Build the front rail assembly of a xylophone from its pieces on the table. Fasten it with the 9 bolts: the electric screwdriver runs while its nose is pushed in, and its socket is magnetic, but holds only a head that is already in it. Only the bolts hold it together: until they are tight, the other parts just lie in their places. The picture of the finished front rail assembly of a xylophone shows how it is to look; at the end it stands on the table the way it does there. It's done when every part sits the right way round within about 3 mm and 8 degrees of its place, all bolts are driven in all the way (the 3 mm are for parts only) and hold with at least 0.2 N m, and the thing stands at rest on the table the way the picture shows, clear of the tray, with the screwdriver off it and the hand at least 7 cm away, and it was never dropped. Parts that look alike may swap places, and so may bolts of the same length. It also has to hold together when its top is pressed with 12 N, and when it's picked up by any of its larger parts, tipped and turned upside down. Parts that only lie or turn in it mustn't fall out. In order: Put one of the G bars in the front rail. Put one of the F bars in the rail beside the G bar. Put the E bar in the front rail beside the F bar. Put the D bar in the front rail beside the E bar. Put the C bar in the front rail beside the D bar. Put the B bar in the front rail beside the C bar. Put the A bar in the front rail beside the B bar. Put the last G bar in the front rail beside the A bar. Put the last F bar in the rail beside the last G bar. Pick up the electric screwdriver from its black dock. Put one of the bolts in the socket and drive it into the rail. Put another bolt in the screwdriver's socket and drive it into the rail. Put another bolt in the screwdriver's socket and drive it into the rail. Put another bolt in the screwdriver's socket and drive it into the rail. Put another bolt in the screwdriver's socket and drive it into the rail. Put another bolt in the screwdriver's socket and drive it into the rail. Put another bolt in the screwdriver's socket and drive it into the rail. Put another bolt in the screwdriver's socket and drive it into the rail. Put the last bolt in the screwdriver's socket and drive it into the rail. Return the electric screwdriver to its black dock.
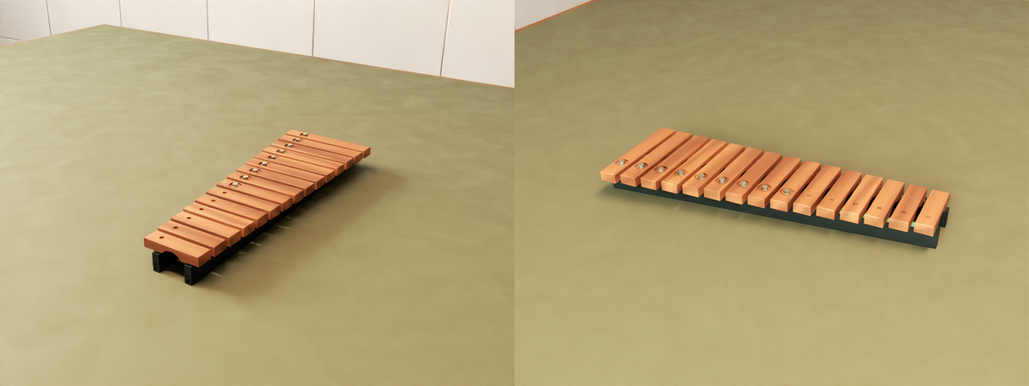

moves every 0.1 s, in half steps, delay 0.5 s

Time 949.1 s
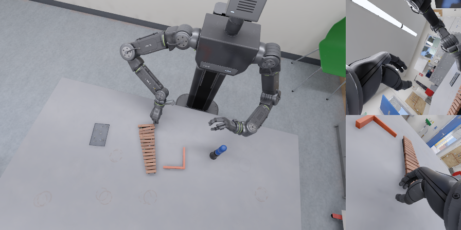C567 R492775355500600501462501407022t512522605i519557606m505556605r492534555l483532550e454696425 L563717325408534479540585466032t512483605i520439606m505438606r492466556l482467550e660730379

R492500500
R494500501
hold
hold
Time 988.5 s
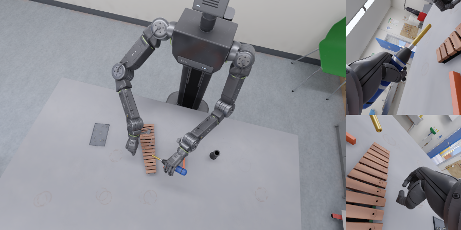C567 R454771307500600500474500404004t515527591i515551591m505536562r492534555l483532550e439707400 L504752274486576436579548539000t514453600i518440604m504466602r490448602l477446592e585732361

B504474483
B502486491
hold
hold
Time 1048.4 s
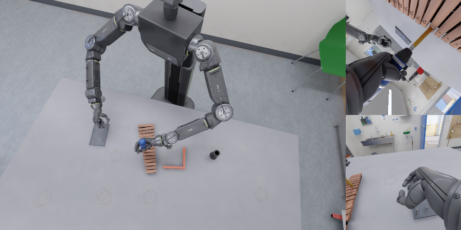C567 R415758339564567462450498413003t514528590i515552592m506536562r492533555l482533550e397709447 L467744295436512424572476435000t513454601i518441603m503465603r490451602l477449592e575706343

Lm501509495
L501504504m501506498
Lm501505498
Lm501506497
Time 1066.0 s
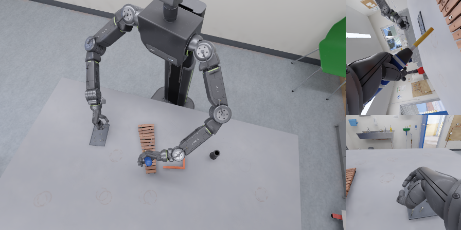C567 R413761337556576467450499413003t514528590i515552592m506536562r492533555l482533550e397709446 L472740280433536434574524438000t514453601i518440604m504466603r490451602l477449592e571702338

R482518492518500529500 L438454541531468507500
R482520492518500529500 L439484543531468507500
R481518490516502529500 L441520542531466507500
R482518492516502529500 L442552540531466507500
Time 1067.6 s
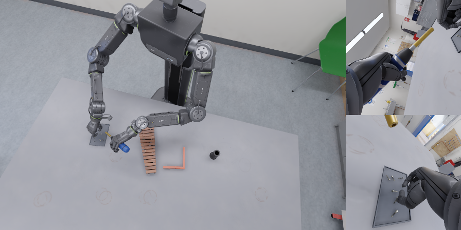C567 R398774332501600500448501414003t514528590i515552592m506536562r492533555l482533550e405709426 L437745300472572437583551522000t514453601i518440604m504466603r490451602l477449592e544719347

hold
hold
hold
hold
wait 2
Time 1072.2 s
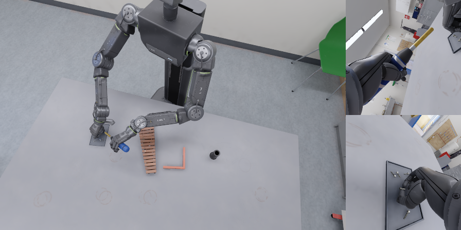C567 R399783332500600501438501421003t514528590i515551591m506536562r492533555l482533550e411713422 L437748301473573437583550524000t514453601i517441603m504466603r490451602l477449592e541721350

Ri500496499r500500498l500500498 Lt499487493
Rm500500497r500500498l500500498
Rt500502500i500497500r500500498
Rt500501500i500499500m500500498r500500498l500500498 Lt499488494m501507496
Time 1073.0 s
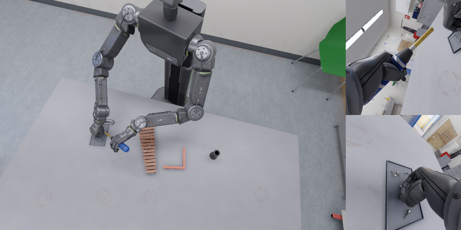C567 R399783332501600501438501421000t515534589i516546590m506537556r492533551l482533546e411713422 L437748301473573437583550524000t514453600i517441603m504466603r490451602l477449592e541721350

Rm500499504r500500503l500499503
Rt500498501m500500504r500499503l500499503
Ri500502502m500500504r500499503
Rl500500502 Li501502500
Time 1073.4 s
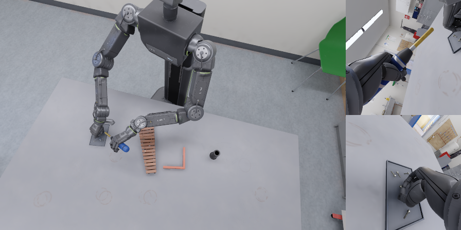C567 R399783332501600501438501421000t515534589i516546590m506537554r492534549l482534544e411713422 L437748301473573437583550524000t514453601i517441603m504466602r490451602l477449592e541721350

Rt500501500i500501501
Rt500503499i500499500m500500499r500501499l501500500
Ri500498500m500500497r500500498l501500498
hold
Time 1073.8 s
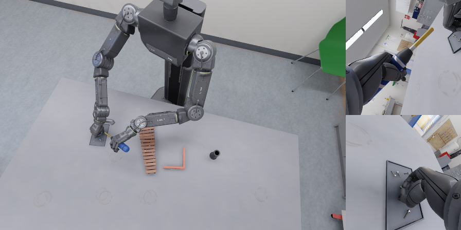C567 R399783332501600501438501421000t515533590i516547590m506537559r492534552l482533548e411713422 L437748301473573437583551524000t514453601i517441603m504466602r490451602l477449592e541721350

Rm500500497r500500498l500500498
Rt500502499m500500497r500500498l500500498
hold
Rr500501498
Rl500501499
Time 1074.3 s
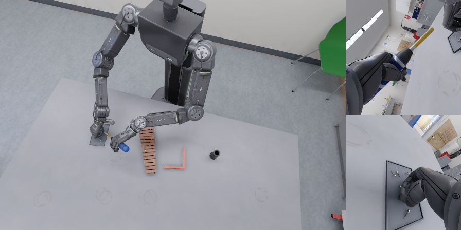C567 R399783332501600501438501421000t515534589i516546590m506537560r492534553l482533548e411713422 L437748301473573437583550524000t514453601i518441603m504466602r490451602l477449592e541721350

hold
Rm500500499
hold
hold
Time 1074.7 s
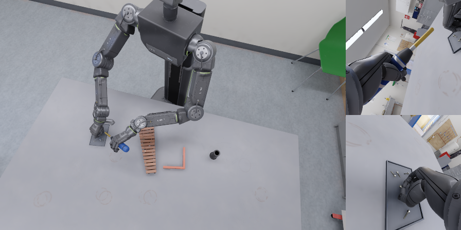C567 R399783332501600501438501421000t515534589i516546590m506537556r492534551l482533546e411713422 L437748301473573437583550524000t514453601i518441603m504466602r490451602l477449592e541721350

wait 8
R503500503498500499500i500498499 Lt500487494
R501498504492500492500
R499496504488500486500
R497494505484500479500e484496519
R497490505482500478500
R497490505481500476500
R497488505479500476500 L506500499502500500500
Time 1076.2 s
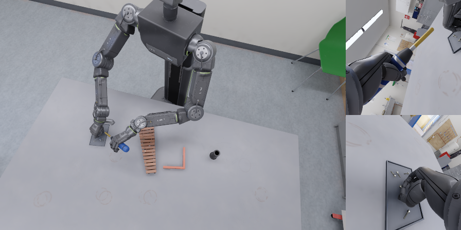C567 R399783332501600501438501421000t515534589i516546590m506537555r492535549l482534545e411713422 L437748301473573437583550524000t514453601i518441603m504466602r490451602l477449592e541721350

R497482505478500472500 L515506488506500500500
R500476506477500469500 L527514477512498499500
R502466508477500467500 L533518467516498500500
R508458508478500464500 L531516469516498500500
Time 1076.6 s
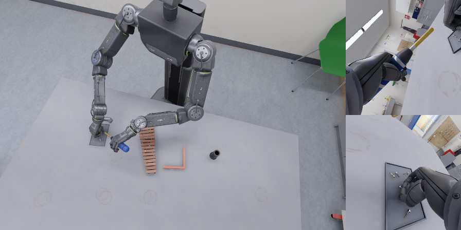C567 R399783332509599494438501421000t515534589i516546590m506537555r492535549l482534545e408713425 L437748301473573437583550524000t514454601i518441603m504466602r490451602l477449592e541721350

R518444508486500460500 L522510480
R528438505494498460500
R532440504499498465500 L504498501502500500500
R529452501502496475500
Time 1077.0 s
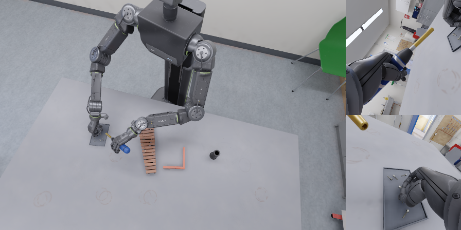C567 R399780332527594481438501421000t515534589i516546590m506537555r492535549l482534545e405713430 L438750299474575439583550525000t514454601i518441603m504466602r490451602l477449592e543720349

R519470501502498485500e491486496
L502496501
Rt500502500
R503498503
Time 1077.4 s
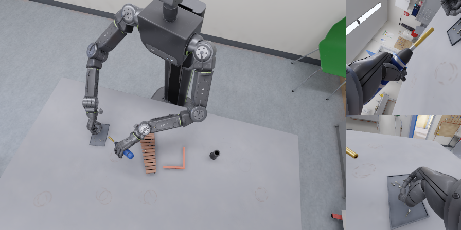C567 R402771333546584472439508421000t515534589i516546590m506537555r492535549l482534545e401710435 L442752295474579445583548529000t514454601i518441603m504466602r490451602l477449592e545719347

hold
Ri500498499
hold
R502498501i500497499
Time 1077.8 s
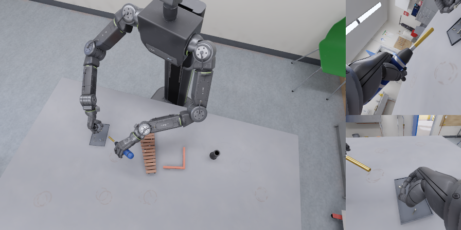C567 R406765333556579474441515420000t515534589i516546590m506537555r492535549l482534545e399707436 L442752295474579445583548530000t514454601i518441603m504466602r490451602l477449592e545718347

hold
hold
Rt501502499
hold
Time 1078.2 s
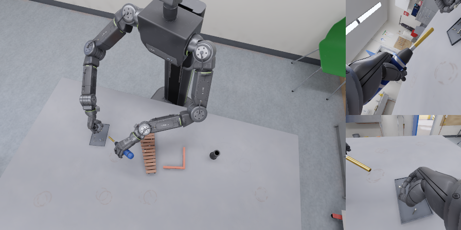C567 R406765333556578474442515420000t515535590i516546590m506537555r492535549l482534545e399707436 L442752295474579445583548530000t514454601i518441603m504466602r490451602l477449592e545718347

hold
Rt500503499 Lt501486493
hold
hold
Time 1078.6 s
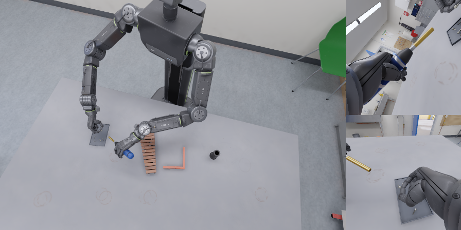C567 R406765333556578474442515420000t515534590i516545591m506537555r492535549l482534545e399707436 L442752295474579445583548530000t514454601i518441603m504466602r490451602l477449592e545718347

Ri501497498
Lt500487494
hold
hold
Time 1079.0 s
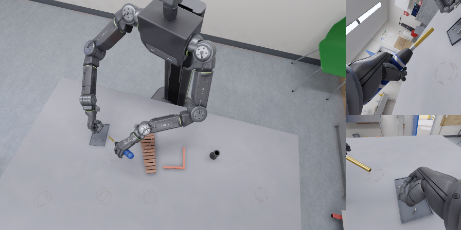C567 R406765333556578474442515420000t515534590i516545591m506537555r492535549l482534545e399707436 L442752295474579445583548530000t514454601i518441603m504466602r490451602l477449592e545718347

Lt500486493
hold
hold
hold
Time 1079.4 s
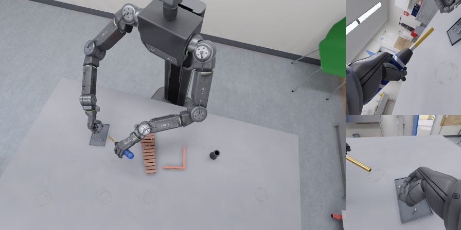C567 R406765333556578474442515420000t515535590i516545591m506537555r492535549l482534545e399707436 L442752295474579445583548530000t514453601i518441603m504466602r490451602l477449592e545718347

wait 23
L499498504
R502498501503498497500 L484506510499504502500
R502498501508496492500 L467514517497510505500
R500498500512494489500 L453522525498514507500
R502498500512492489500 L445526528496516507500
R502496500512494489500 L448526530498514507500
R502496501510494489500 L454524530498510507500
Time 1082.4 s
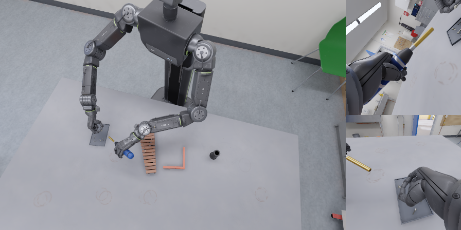C567 R406765333556578474442515420000t515535590i516545591m506537555r492535549l482534545e399707436 L442752295474579445583548530000t514453601i518441603m504466602r490451602l477449592e545718347

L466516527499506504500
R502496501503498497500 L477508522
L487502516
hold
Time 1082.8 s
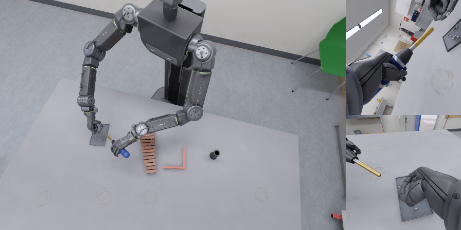C567 R406765333560577479444522420000t515535590i516545591m506537555r492535549l482534545e399706433 L436755298469578445583550524000t514453601i518441603m504466602r490451602l477449592e539721350

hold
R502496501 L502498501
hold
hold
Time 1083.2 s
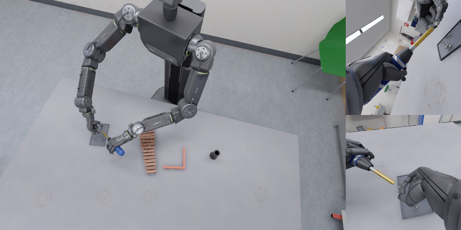C567 R406765333565574485448529419000t515535590i516545591m506537555r492535549l482534545e400706431 L428760303463576446583553518000t514453601i518441603m504466602r490451602l477449592e533723355

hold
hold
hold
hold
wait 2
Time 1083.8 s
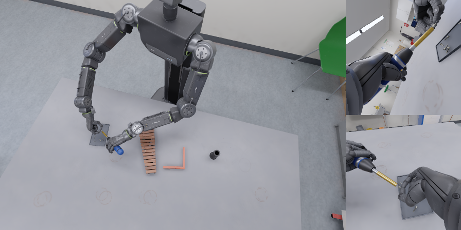C567 R406765333565574485448529420000t515535590i516545591m506537555r492535549l482534545e400706431 L427760303463576446582553518000t514454602i518441603m504466602r490451602l477449592e532723356

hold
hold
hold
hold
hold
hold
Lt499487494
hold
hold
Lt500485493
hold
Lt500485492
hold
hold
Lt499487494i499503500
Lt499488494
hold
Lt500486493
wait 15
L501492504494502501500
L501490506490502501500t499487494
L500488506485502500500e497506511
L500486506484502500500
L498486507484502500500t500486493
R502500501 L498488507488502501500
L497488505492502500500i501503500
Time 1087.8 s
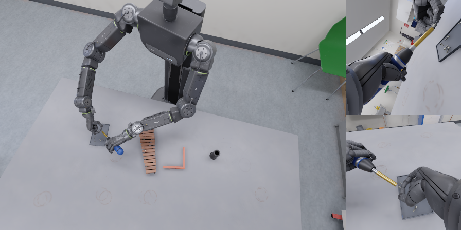C567 R406765333565574485448529420000t515535590i516545591m506537555r492535549l482534545e400706431 L427760303463575445582554517000t514453601i517441604m504466602r490451602l477449592e532724356

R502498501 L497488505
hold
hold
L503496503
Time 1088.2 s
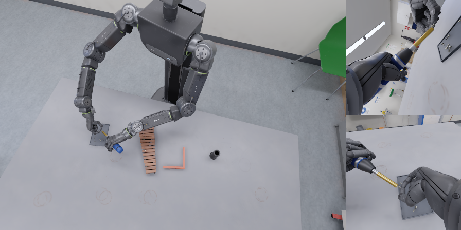C567 R406765333565574485448529420000t515535590i516545591m506537555r492535549l482534545e400706431 L426758304462570439583555512000t513454601i517441604m504466602r490451602l477449592e531725358

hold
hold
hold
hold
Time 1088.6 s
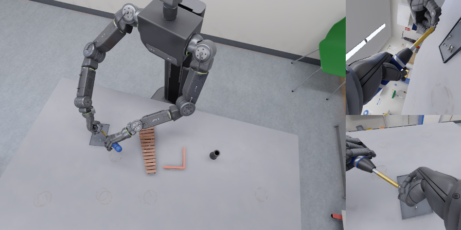C567 R406765333565574485448529420000t515535590i516545591m506537555r492535549l482534545e400706431 L425757304461567437583556509000t514453601i518440604m504466602r490451602l477449592e531726359

hold
hold
Lm501506497
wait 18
L502496501
L500496502
hold
hold
L500498502
Li499504499
L501498504
L501498504m501507496
L499498504
L499500504
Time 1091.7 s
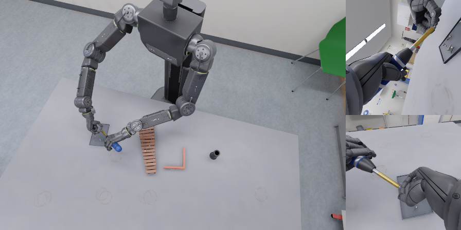C567 R406765333565574485448529420000t515535590i516545591m506537555r492535549l482534545e400706431 L425757305461567437583556509000t514453601i518440604m504465603r490451602l477449592e531726359

hold
Rt501503498 L501498504502498500500
L501498504507494494500
L503498503514490488500
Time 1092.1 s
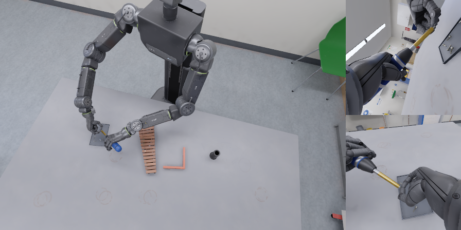C567 R406765333565574485448529420000t515535590i516545591m506537555r492535549l482534545e400706431 L425757305461567437583556509000t514453601i517441603m504465603r490451602l477449592e531726359

L505500503514492488500
Rt501503499 Ll501500500
L502496501497502503500e498500500
L499492502486508512500
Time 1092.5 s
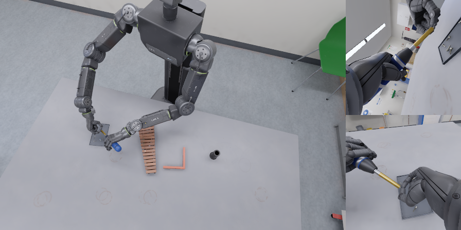C567 R406765333565574485448529420000t515535590i516546591m506537555r492535549l482534545e400706431 L424757305461568437583556509000t514453601i517441603m504466603r490451602l477449592e530726360

L496490501480512520500l500501500
L496490501479514522500
L499496502485510514500i500502500l500502499
L501500504
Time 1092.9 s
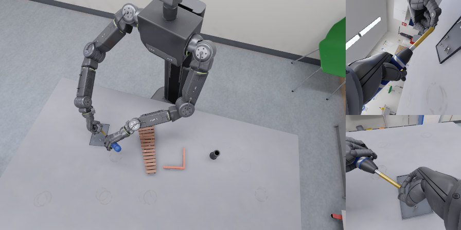C567 R406765333565574485448529420000t515535590i516546591m506537555r492535549l482534545e400706431 L425758305468573440585550516000t514453601i517441603m504466603r490451602l477449592e530723356

L501496504503498497500e504488474
L505498503514492488500e518468433
L511502501514490488500l500499501e519466431
L513504501
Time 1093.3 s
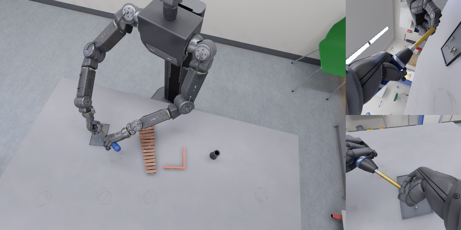C567 R406765333565574485448529420000t515535590i516546591m506537555r492535549l482534545e400706431 L423756305458564436581559506000t514453601i517442603m504466603r490451602l477449592e529727363

L512498497505496497500
L509492496l500501500
L509492496i501502500
hold
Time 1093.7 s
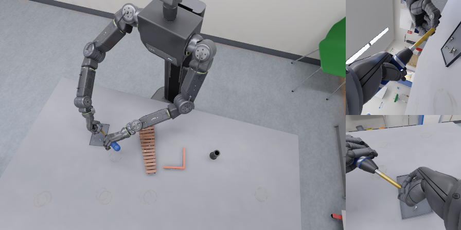C567 R406765333565574485448529420000t515535590i516546591m506537555r492535549l482534545e400706431 L423756305458564436581558506000t514453601i517441603m504466603r490451602l477451591e529727363

Rt499503498 L504496499
hold
Lm501506497
hold
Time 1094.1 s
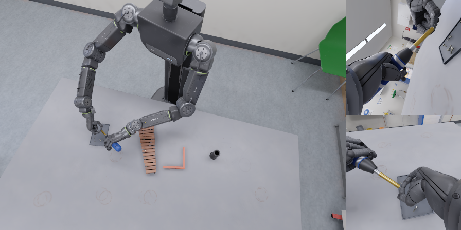C567 R406765333565574485448529420000t516535590i516546591m506537555r492535549l482534545e400706431 L425757305461567437582556509000t514453601i517441603m504466603r490451602l477450592e531725357

hold
Lt500487493
Lm501506497
hold
Lt500488495
Lt500489495
Lt500488494m501507496
Lt500486493
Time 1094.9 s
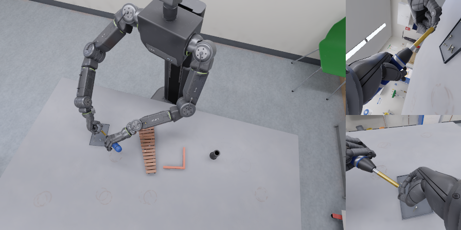C567 R406765333565574485448529420000t515535590i516546591m506537555r492535549l482534545e400706431 L425757304461567437582556509000t514453601i518441603m504465603r490451602l477450592e531724357

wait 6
Lm501506497
Ll501501499
hold
Rt500503499
Ll500501500
hold
hold
hold
Ll500499500
hold
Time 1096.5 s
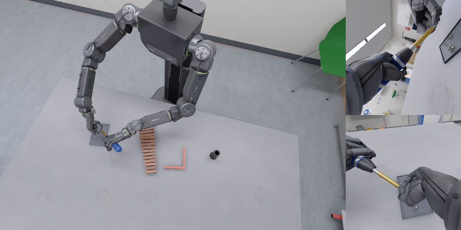C567 R406765333565574485448529420000t515535590i516546591m506537555r492535549l482534545e400706431 L425757304461567437582556509000t514453601i518441603m504465603r490451602l478451591e531724357

hold
Ll500501500
hold
hold
hold
Ll500499500
hold
hold
Ll500501500
hold
hold
hold
Lm501507496
hold
hold
hold
hold
hold
hold
Lt501487494
hold
hold
Lt500486493
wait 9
Ll501500499
hold
hold
Ll500501500
hold
hold
hold
Lt499487493
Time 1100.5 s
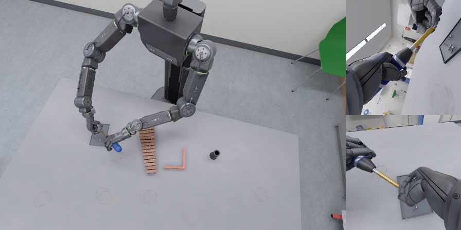C567 R406765333565574485448529420000t515535590i516546591m506537555r492535549l482534545e400706431 L425757304461567437582556509000t514452600i518441603m504465603r490451602l478453590e531724357

hold
Lt499487494
Lt499488494m501507496
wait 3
Lt500488494
hold
Ri500496498 Ll499500500
hold
hold
Ll500499500
hold
Rt500502499i501498499
Rt500501500i500499500 Ll501501500
Rt500499500i500501500
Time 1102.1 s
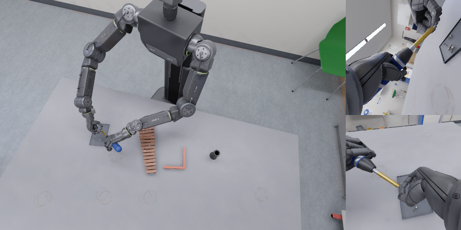C567 R406765333565574485448529420000t515535590i516546591m506537555r492535549l482534545e400706431 L425757304462567437582556509000t514453601i518441603m504466603r490451602l477453590e531724357

Rt500498500i499502500
hold
Rt500498500
Rt500496500i500503500m500500503r500500502l500500501
Rm500500505r500499504l500499503
hold
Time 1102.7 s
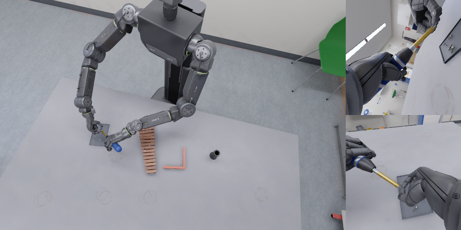C567 R406765333565574485448529420000t515534591i516546591m506537555r492535549l482534545e400706431 L425757304461567437582556509000t514453601i518441603m504466603r490451602l477452590e531724357

Rm499500505r500499504l500499503
R502498501r500500502 L504494499
R500498502r500500502l500500502 L511490495l499500500
R495496505m500500501 L520478489500502498500
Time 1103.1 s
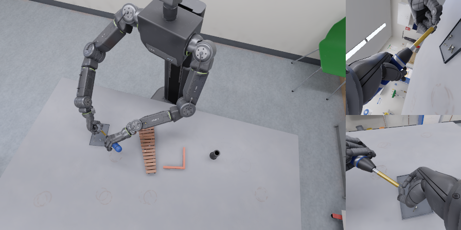C567 R406765333565574485448529420000t515531590i515549591m506537556r492535550l482534545e400706431 L425757304461567437582556509000t514453601i518441603m504466603r490451602l478453590e531724357

R488490511498500500500 L531458484495502495500
R493484512493500504500t500499500i500501500 L537434484490504492500l500499500
R519476510480500509500 L542406487482506486500
R544470503470500512500 L543386491477508481500
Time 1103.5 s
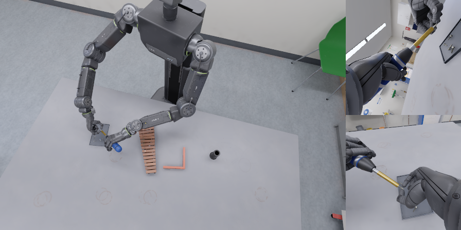C567 R406765333565574485448529420001t515529590i515550591m505536562r492534554l482533549e400706431 L425756304461567437582556510000t514453601i518441603m504466603r490451602l478453590e531724357

R558470500466500513500 L548376496474508478500l501500500
R553474499471498509500i499500500e499510527 L553378499471510476500l501501500e555406424
R537484499481498505500 L555384498468510473500
L557394498468510471500
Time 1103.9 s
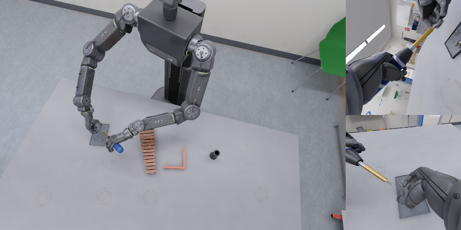C567 R404763334564575483448527419002t515529590i515551591m505536562r492534555l482533550e399705432 L430749301462566435584554506000t514453601i518441603m504466603r490451602l477452590e537721351

Rt500499500 L557410498466510472500
R502498501500500500500 L560430501466512472500
L560456501466512472500
L560480499465512470500
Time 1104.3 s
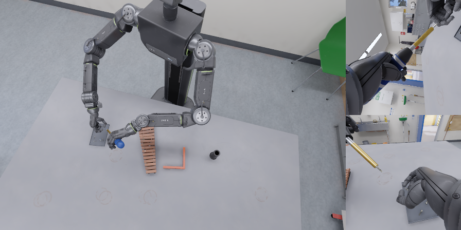C567 R412759333559575470447508416003t515528590i515551591m505536562r492534555l482533550e398707439 L438728300466559426590543493000t514453601i518441603m504466603r490451602l477452590e547709338

L559506497463510470500
L559530497464510472500
L559554497464510472500e542498510
L559574497466512472500
